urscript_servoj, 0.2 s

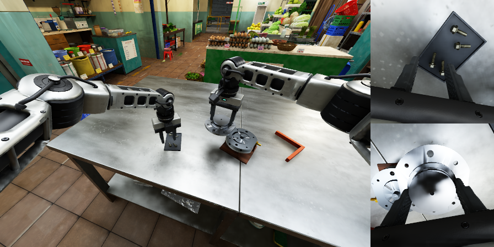R joints 89 23 -89 64 -91 90 -108, 561 -149 150, -1 0 -100, 52 86 0, 69. L joints 91 9 -120 57 -71 67 -114, 550 78 47, -1 0 -100, 38 -93 0, 44. Torso joints 373. Base. Head 0 40. Camera 126 0 496, 77 0 -64, 0 -100 0
servoj([1.5481, 0.4075, -1.5576, 1.1166, -1.5866, 1.5698, -1.8887]) # right
rq_move(94) # right
servoj([1.5941, 0.1516, -2.0860, 0.9919, -1.2448, 1.1694, -1.9898]) # left
rq_move(153) # left
set_torso([0.373])
set_base([0.000, 0.000, 0.0000])
set_head([0.0017, 0.6986])

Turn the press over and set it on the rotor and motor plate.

servoj([1.5459, 0.4573, -1.5570, 1.1554, -1.5881, 1.5690, -1.8993]) # right
rq_move(118) # right
servoj([1.5953, 0.1525, -2.0864, 0.9953, -1.2455, 1.1687, -1.9875]) # left
set_base([0.000, 0.000, -0.0006])
